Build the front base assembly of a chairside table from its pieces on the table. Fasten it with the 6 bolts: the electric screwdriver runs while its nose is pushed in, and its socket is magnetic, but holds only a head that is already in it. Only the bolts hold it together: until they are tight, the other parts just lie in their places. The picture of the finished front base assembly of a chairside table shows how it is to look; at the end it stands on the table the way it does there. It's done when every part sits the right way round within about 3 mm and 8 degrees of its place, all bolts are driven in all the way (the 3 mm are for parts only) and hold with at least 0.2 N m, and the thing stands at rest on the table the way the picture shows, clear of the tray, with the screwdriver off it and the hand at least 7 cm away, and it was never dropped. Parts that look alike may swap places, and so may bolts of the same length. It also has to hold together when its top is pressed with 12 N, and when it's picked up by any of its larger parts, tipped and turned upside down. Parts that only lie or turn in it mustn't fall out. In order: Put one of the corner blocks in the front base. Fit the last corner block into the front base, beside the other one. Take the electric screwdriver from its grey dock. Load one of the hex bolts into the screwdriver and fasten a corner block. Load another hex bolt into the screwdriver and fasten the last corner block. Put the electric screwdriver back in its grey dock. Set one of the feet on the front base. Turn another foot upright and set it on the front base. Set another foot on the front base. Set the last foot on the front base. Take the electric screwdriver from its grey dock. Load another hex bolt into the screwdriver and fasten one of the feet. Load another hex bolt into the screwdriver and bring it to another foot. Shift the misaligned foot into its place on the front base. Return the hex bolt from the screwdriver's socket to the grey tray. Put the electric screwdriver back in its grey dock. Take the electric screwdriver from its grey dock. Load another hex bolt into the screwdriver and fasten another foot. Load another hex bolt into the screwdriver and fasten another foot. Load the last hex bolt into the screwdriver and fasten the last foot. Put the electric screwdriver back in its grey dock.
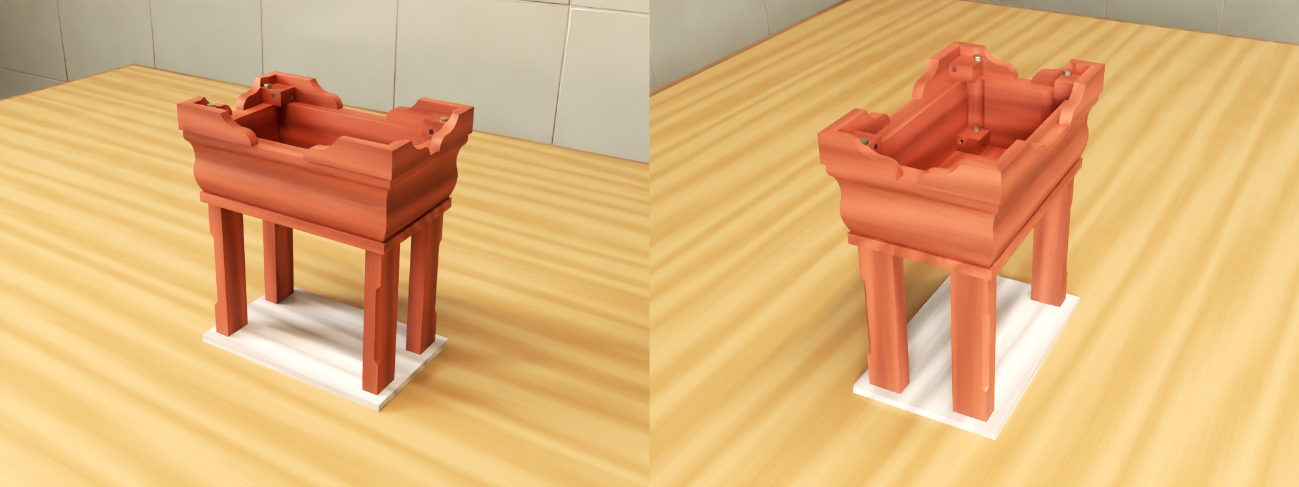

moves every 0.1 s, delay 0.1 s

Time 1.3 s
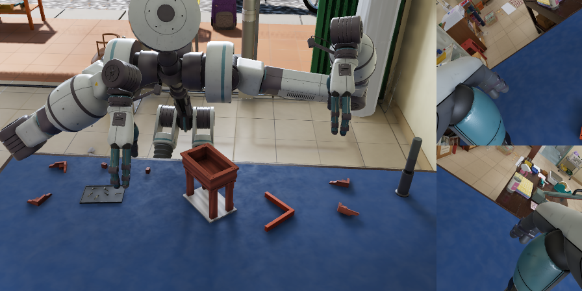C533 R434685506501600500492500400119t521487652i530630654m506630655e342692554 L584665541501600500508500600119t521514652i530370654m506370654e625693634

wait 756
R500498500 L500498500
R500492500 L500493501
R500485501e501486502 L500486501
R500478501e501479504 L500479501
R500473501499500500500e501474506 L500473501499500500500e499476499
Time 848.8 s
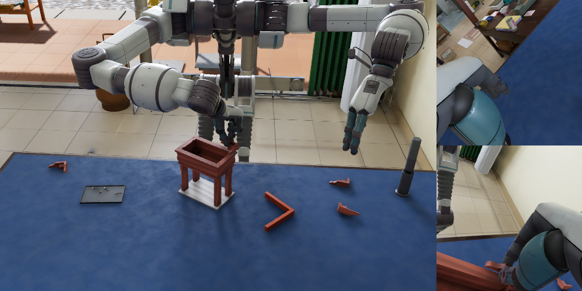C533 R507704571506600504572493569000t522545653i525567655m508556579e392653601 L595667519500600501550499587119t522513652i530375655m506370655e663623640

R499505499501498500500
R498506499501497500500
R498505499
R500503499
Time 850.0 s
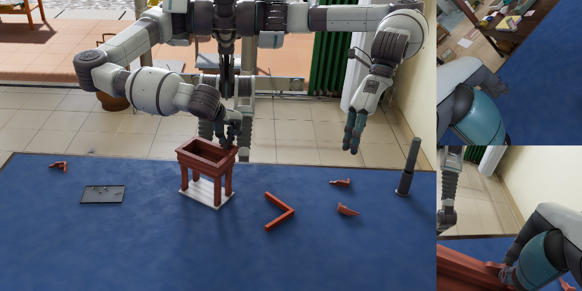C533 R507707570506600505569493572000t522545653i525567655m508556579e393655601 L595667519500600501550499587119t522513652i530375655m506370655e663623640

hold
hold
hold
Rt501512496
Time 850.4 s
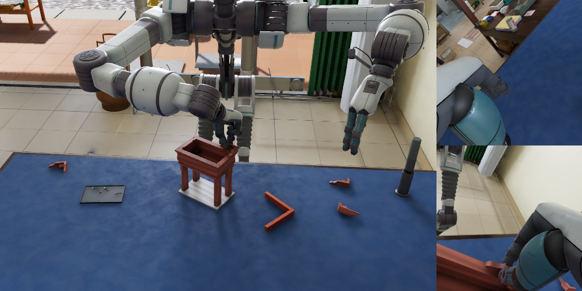C533 R507707570506600505569493572000t522545653i525567655m508556579e393655601 L595667519500600501550499587119t522513652i530375655m506370655e663623640

hold
hold
hold
hold
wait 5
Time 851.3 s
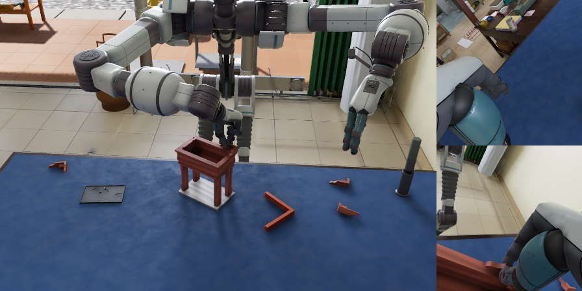C533 R507707570506600505569493572000t521545653i525567655m508556579e393655601 L595667519500600501550499587119t522513652i530375655m506370655e663623640

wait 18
R501500499
Ri502487495
R500499500
R499499501502498501500
R499499501503497501500
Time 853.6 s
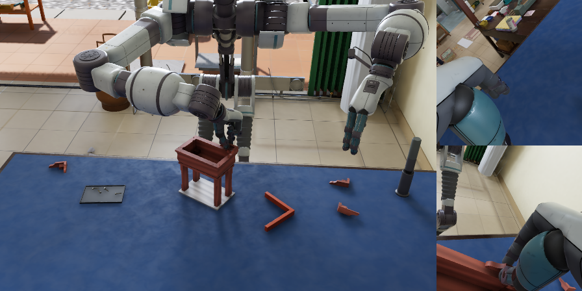C533 R507707570506600505569493572000t521544653i525567655m508556579e394655601 L595667519500600501550499587119t522513652i530375655m506370655e663623640

R499500501503498501500
R500501500t502512497
R500502500
R500502500
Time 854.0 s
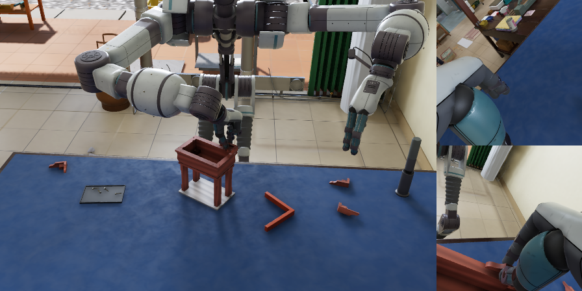C533 R507707571505600508568491573000t521544653i525567655m508556579e395655600 L595667519500600501550499587119t522513652i530375655m506370655e663623640

R500502500
R500502500
hold
R499503500
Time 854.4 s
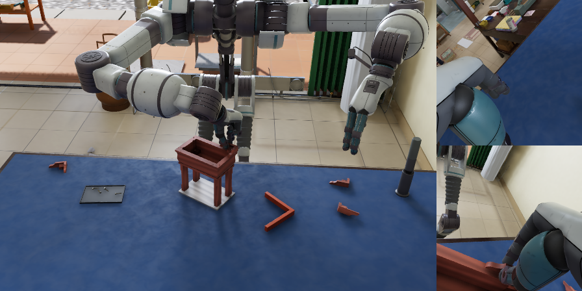C533 R507707571504600508568491573000t521545653i525567655m508556579e395655600 L595667519500600501550499587119t522513652i530375655m506370655e663623640

R499504500
R500500500
hold
hold
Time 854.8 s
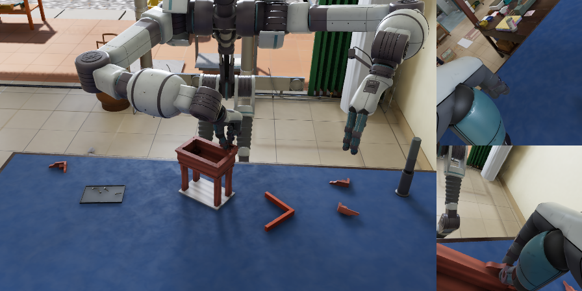C533 R507707571504600508568491573000t521544653i525567655m508556579e395655600 L595667519500600501550499587119t522513652i530375655m506370655e663623640

hold
hold
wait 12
Rt503512496
hold
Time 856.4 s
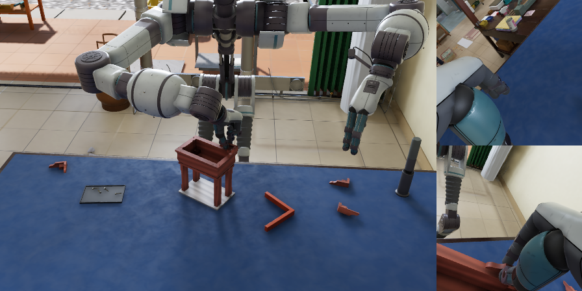C533 R507707571504600508568491573000t521544653i525567655m508556579e395655600 L595667519500600501550499587119t522513652i530375655m506370655e663623640

hold
hold
Ri502488496
hold
hold
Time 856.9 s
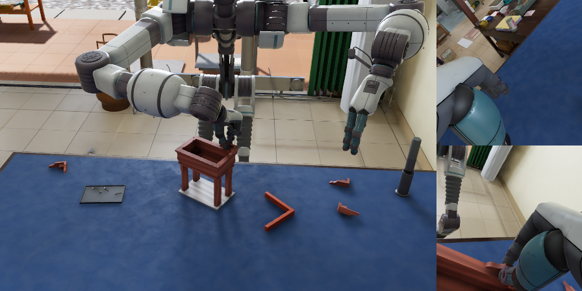C533 R507707571504600508568491573000t522544653i525567655m508556579e395655600 L595667519500600501550499587119t522513652i530375655m506370655e663623640

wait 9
R499500500
R499499500
R500498500500501501500
R502498499501503503500
R503499499501503504500
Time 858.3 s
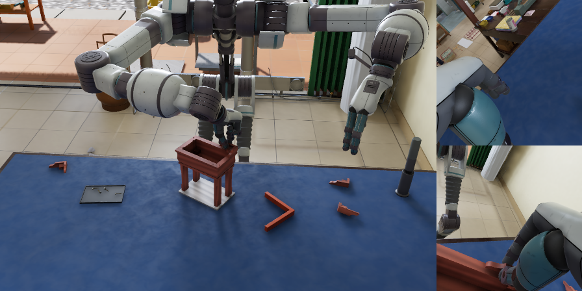C533 R506707571504600508568492572000t522544653i525567655m508556579e395655600 L595667519500600501550499587119t522513652i530375655m506370655e663623640

R502501499501502502500
hold
R499502500
R499501500
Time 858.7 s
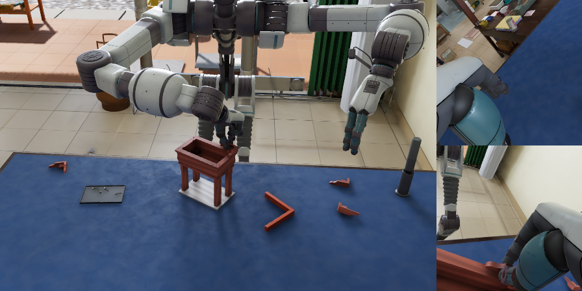C533 R507707570501600509570492571000t522544653i525567655m508556579e396655600 L595667519500600501550499587119t522513652i530375655m506370655e663623640

R499502499
R500502499
hold
R500503500
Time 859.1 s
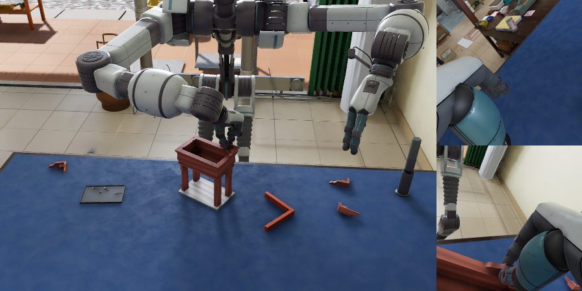C533 R507707570501600509570492571000t522545653i525567655m508556579e396655600 L595667519500600501550499587119t522513652i530375655m506370655e663623640

hold
R500500500
hold
hold
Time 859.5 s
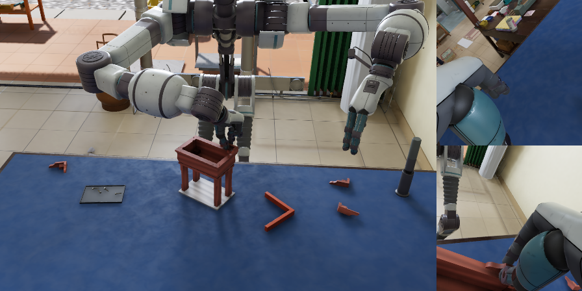C533 R507708570501600509570492571000t522545653i525567655m508556579e396655600 L595667519500600501550499587119t522513652i530375655m506370655e663623640

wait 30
R499499500
R499497500500500501500
R499497500502499502500
R498498500503497503500
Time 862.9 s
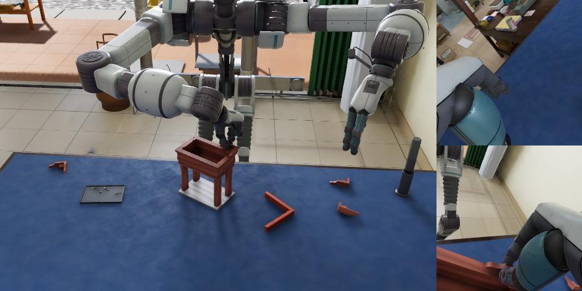C533 R507707570501600510570493571000t521545653i525567655m508556579e396654599 L595667519500600501550499587119t522513652i530375655m506370655e663623640

R498501500
hold
R499502500500500501500
R499502500
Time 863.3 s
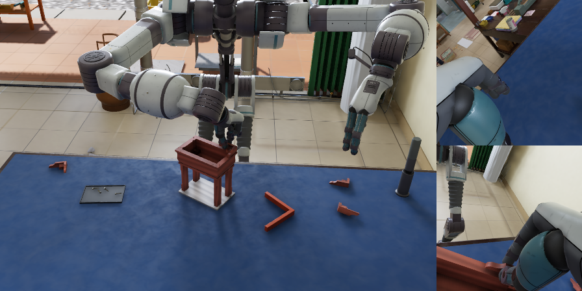C533 R506707570498599512569492572000t522545653i525567655m508556579e398654599 L595667519500600501550499587119t522513652i530375655m506370655e663623640

hold
R500502500
R500502500
R500503500
R500500500
hold
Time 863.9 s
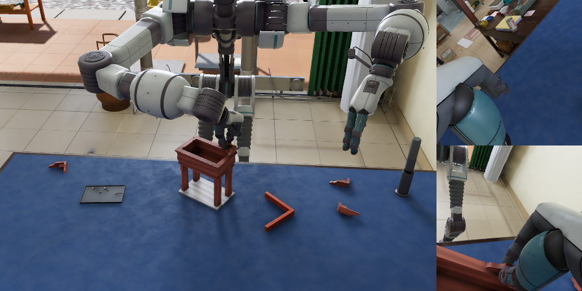C533 R506707571498599512569493572000t522545653i525568655m508556579e398655599 L595667519500600501550499587119t522513652i530375655m506370655e663623640

hold
hold
hold
hold
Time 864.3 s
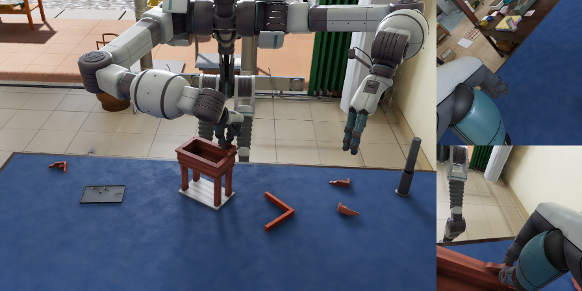C533 R506707571498599512569493572000t522545653i525568655m508556579e398655599 L595667519500600501550499587119t522513652i530375655m506370655e663623640

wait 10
Ri502487495
hold
hold
hold
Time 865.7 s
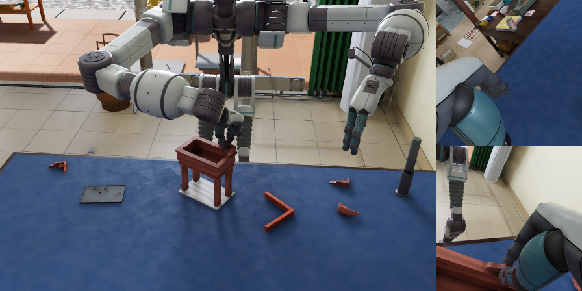C533 R506707571498599512569493572000t522545653i525567655m508556579e398655599 L595667519500600501550499587119t522513652i530375655m506370655e663623640

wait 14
R500500500
R500499500
R502499500501500501500
R503499499501501501500
R504500499501501502500
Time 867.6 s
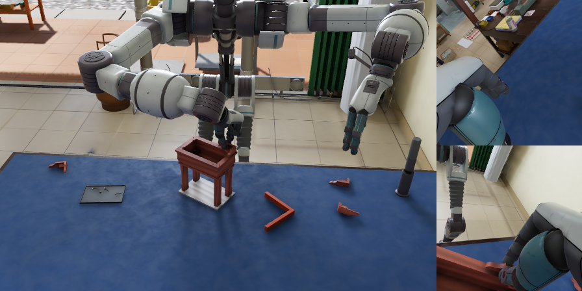C533 R506707571497599513569493572000t522545653i525567655m508556579e399654598 L595667519500600501550499587119t522513652i530375655m506370655e663623640

R504500498501501502500
hold
Rt502512497
hold
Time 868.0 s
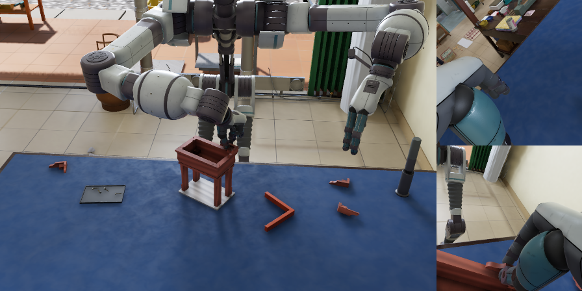C533 R507707570495599514570493571000t522544653i525567655m508556579e400654597 L595667519500600501550499587119t522513652i530375655m506370655e663623640

hold
hold
hold
hold
hold
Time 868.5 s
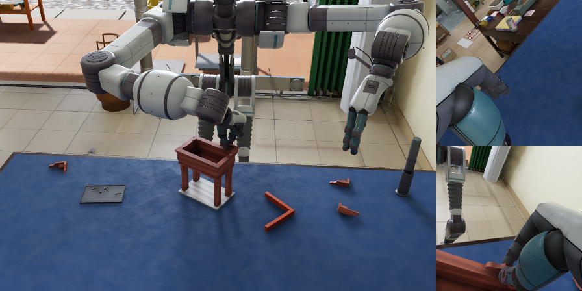C533 R507707570495599514570493571000t522544653i525567655m508556579e400654597 L595667519500600501550499587119t522513652i530375655m506370655e663623640

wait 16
Ri502488496
hold
hold
Rt502512496
hold
hold
hold
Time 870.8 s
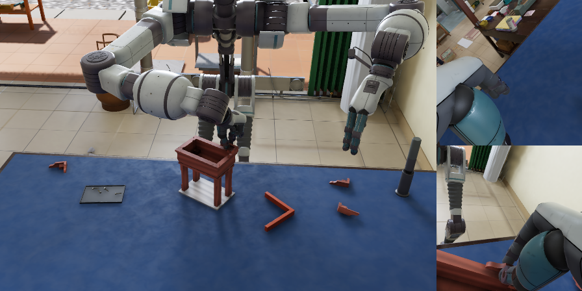C533 R507707570495599514570493571000t522545653i525568655m508556579e400654597 L595667519500600501550499587119t522513652i530375655m506370655e663623640

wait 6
R500499500
hold
R498499501500499499500
R497500502500498499500
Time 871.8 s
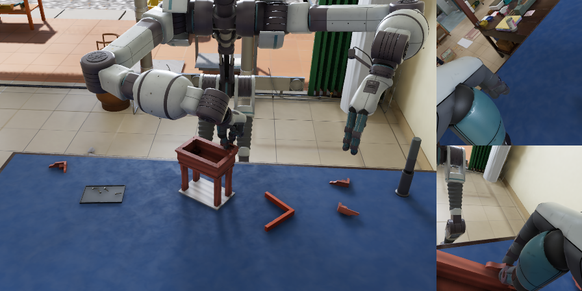C533 R507707570496599514570493571000t522545653i525568655m508556579e400654597 L595667519500600501550499587119t522513652i530375655m506370655e663623640

R497501502
hold
R500502501
hold
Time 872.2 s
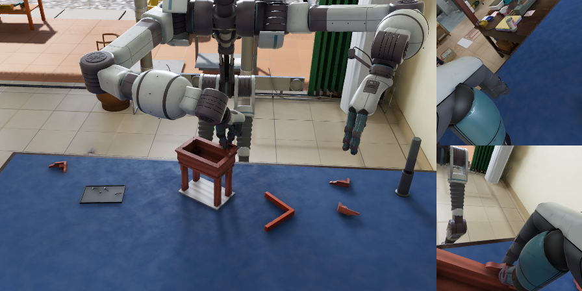C533 R506707571496599514569493572000t522545653i525568655m508556579e399655598 L595667519500600501550499587119t522513652i530375655m506370655e663623640

R500502500
R500502500
R500503500
hold
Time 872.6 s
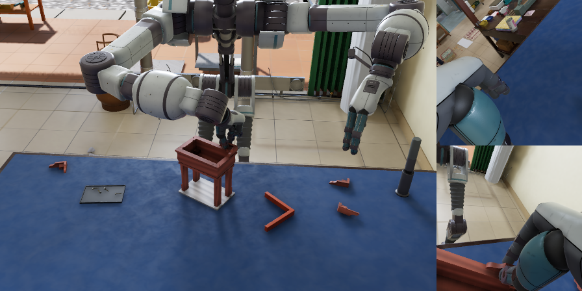C533 R506707571496599514569493572000t522545653i525568655m508556579e399655598 L595667519500600501550499587119t522513652i530375655m506370655e663623640

R500500500
hold
hold
hold
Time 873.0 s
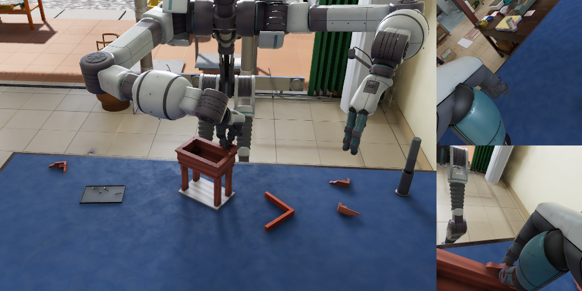C533 R507707571496599514569493572000t522545653i525568655m508556579e399655598 L595667519500600501550499587119t522513652i530375655m506370655e663623640

hold
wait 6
Rt501508498i501491497
Rt500502500i500498500
Rt500499500i500501500
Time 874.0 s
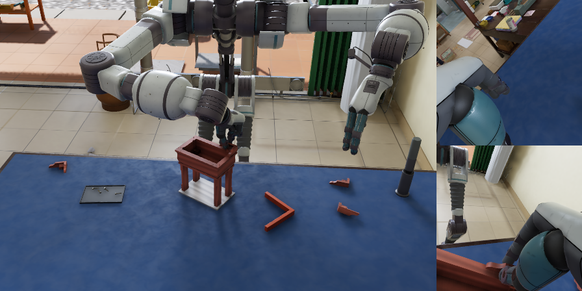C533 R506707571496599514569493572000t521544653i524568656m508556579e399655598 L595667519500600501550499587119t522513652i530375655m506370655e663623640

hold
Rt500499499i500501499
Rt500499500
Rt500496500i499504500
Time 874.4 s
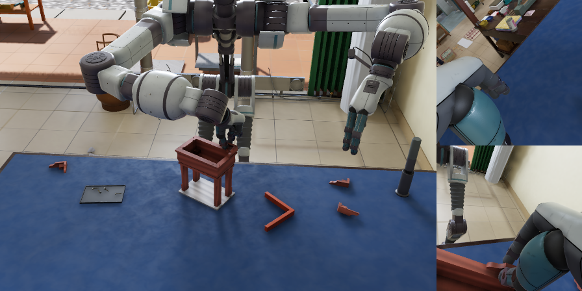C533 R506707571496599514569493572000t521543653i524570655m508556579e399655598 L595667519500600501550499587119t522513652i530375655m506370655e663623640

Rt501492500i499510500m500499505
Rt500494500i499508500
Rt500497500m500499509
Rt500501500i500501500m500500507
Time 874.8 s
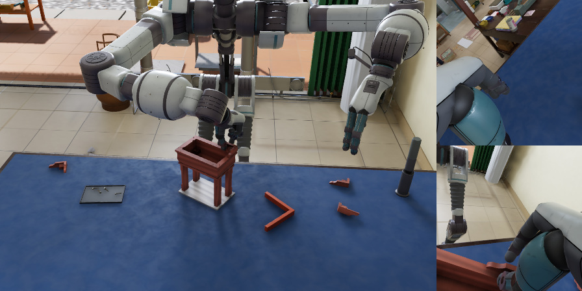C533 R506707571496599514569493572009t521536653i523578655m509554585e399655598 L595667519500600501550499587119t522513652i530375655m506370655e663623640

Rt500502500m500501505
R500498500m500500503
R500492500m500500503
R500485498
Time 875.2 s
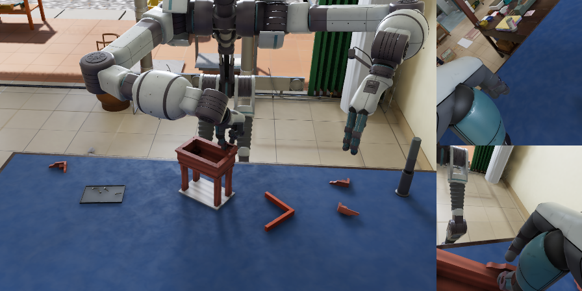C533 R506706571496599514569493572008t522538653i524578655m509554591e399655598 L595667519500600501550499587119t522513652i530375655m506370655e663623640

R503482494m500500502
R507483491
R509486491
R509490492
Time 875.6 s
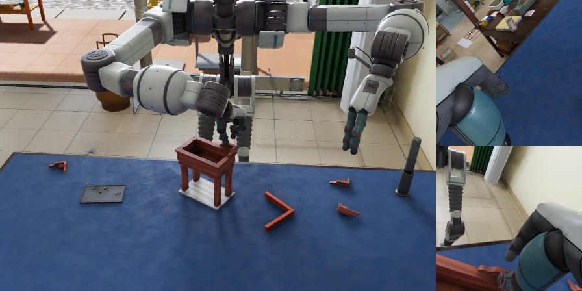C533 R508699568496599514569493572008t522538653i524578655m509554592e402652596 L595667519500600501550499587119t522513652i530375655m506370655e663623640

R505495495
hold
hold
hold
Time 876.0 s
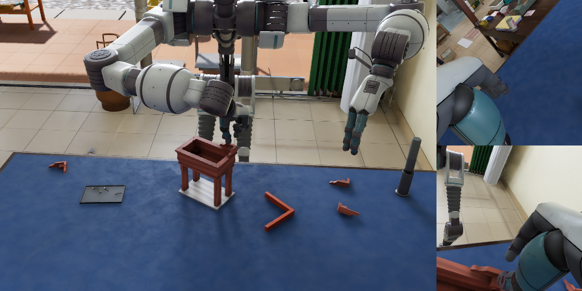C533 R510698567496599514569493572008t522538653i524578655m509554593e404651595 L595667519500600501550499587119t522513652i530375655m506370655e663623640

hold
hold
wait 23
R498504502499500498500e494500503
R495510504498500495500
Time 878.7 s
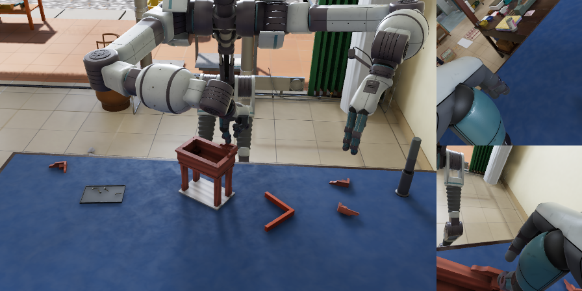C533 R510698567496599514569493572008t522538653i524578655m509554593e403651596 L595667519500600501550499587119t522513652i530375655m506370655e663623640

R491514506498500493500
R490516507498501491500
R491513506497501492500
R494511505498500494500
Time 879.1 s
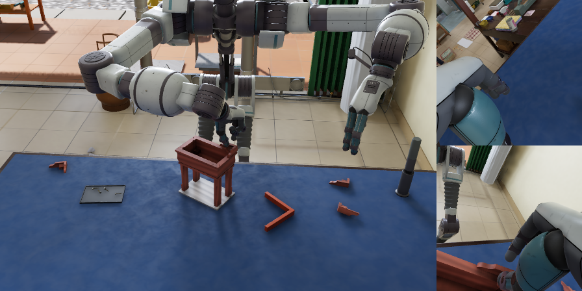C533 R507704569506599510568488572008t522538653i524578655m509554593e395657601 L595667519500600501550499587119t522513652i530375655m506370655e663623640

R497508504499500496500
R499507502
R500504500
hold
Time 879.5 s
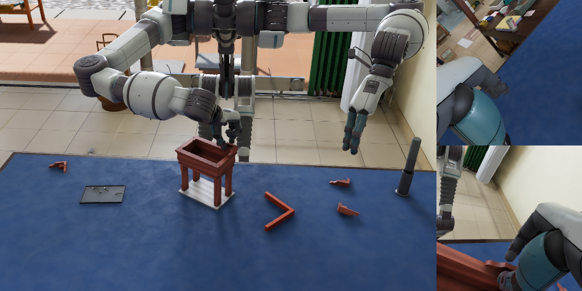C533 R506707570511599509568486572008t522538653i524578655m509554593e393660602 L595667519500600501550499587119t522513652i530375655m506370655e663623640

hold
Rt500502500i500497500
Rt500505500i501495500
Ri501494500
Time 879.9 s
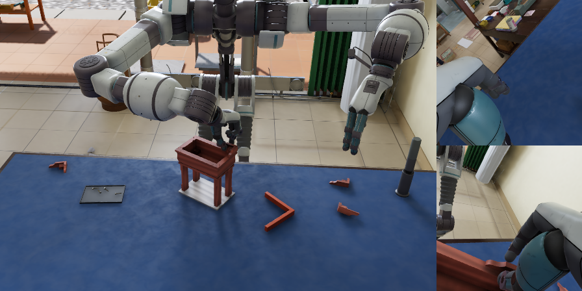C533 R506707570511599509568486572005t522540653i524576655m509554593e393660602 L595667519500600501550499587119t522513652i530375655m506370655e663622640

Rt500504500i501494500
Rt500504500i500495500
Rt499504500i500494500
Rt499504500
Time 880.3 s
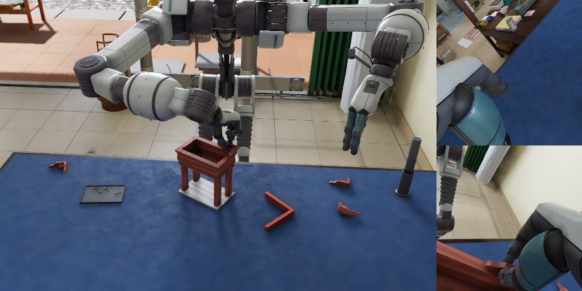C533 R506707570511599509568486572000t522544653i524570656m509554593e393660602 L595667519500600501550499587119t522513652i530375655m506370655e663622640

Rt500503499i501496498
R500500500t501507497i501492496m500500497
R499499500t501511496i502488495m500499496
R499497500e499495499
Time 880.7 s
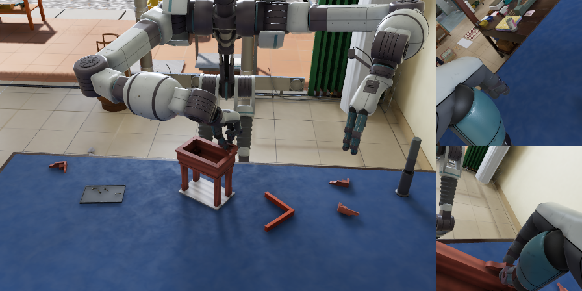C533 R506707570511599509568486572000t521545653i525569655m509554590e393660602 L595667519500600501550499587119t522513652i530375655m506370655e663623640

R500497500m500500496
R500497500t502511497m500500496
Rm500500496
Rm500500496
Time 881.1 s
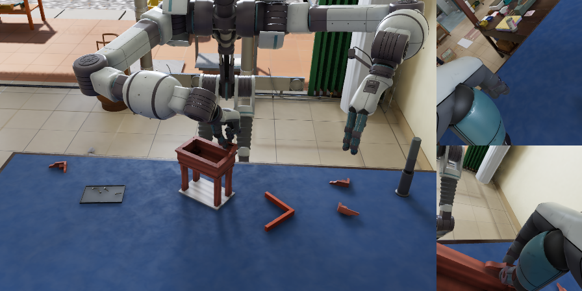C533 R506706570511599509568486572000t521545653i525568655m509554585e392659602 L595667519500600501550500587119t522513652i530375655m506370655e663623640

Rm500500496
Rm500500496
Rm500501497
Rm500501498
